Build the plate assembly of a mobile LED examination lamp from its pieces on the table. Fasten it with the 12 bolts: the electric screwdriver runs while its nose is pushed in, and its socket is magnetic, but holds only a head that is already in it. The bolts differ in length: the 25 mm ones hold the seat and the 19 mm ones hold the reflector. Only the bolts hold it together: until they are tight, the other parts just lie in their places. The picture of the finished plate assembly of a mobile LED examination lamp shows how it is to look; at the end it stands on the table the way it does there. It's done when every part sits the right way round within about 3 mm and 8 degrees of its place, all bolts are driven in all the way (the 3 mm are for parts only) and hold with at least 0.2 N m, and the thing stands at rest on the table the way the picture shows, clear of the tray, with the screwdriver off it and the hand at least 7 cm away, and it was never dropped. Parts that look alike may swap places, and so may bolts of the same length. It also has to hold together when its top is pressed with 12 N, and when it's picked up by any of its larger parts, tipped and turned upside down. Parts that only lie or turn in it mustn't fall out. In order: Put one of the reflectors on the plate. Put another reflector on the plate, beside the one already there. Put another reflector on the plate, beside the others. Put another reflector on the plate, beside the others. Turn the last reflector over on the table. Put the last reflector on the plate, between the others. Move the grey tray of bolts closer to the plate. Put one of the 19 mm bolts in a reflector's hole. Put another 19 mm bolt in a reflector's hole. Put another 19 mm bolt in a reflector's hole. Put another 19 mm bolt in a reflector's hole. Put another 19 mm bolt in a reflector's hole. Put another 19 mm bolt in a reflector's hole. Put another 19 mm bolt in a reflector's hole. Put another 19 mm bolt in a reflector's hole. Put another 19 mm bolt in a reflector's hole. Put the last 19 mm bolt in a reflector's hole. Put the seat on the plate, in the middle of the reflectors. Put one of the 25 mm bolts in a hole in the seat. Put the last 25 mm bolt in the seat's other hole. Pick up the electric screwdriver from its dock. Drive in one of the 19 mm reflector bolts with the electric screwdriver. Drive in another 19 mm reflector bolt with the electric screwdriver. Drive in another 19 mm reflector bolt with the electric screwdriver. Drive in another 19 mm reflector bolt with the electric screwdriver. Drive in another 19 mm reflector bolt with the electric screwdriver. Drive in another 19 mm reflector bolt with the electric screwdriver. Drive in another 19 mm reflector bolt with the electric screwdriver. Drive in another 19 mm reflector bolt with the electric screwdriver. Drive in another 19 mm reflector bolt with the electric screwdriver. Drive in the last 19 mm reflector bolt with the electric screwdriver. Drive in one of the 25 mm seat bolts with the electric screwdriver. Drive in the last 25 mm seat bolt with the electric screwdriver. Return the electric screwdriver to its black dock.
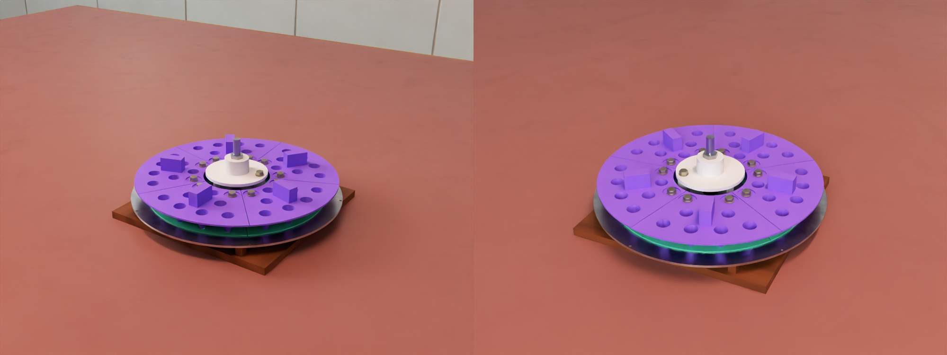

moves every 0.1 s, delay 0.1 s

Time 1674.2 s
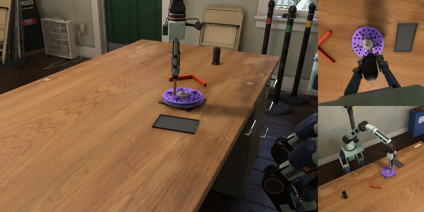C525 R514587533500600501496501400032e597486532

hold
hold
hold
R500505501
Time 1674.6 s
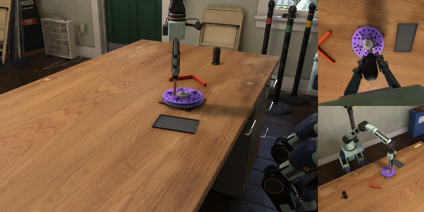C525 R515587533500600501496501400032e597486532

hold
hold
hold
hold
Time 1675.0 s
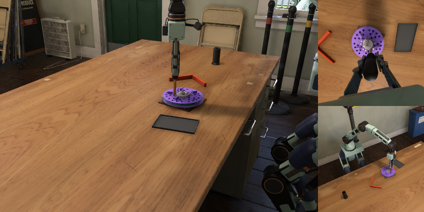C525 R514587533500600500496500400032e597486532

R501505500
hold
hold
hold
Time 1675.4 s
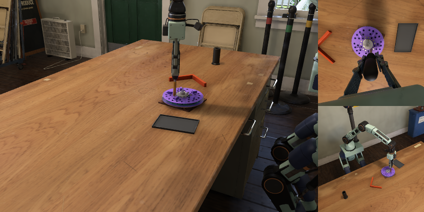C525 R515587533500600501496501400032e597486532

hold
hold
hold
hold
